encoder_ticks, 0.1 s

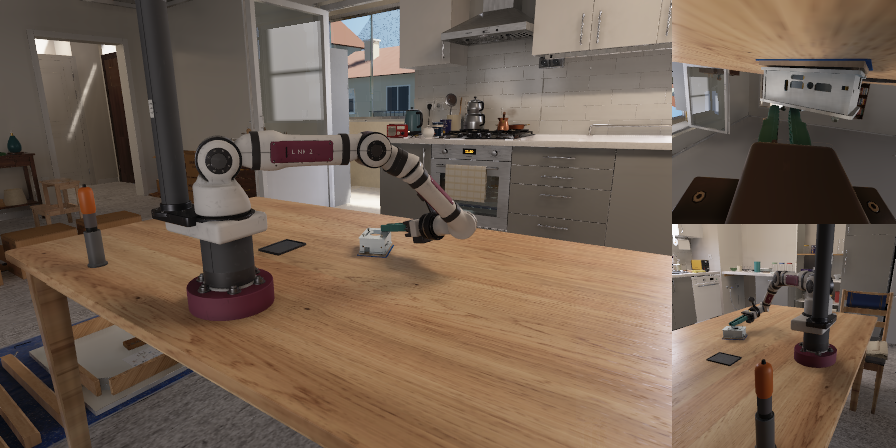R joints 36 84 52 25 119 0, 473 -69 61, 21 95 -21, -98 22 1, 11. Camera -507 -701 372, 74 62 -25, 63 -77 -3
2453,3003,2638,2327,3406,2049,11

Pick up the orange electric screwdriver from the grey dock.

2458,2994,2640,2319,3415,2049,11
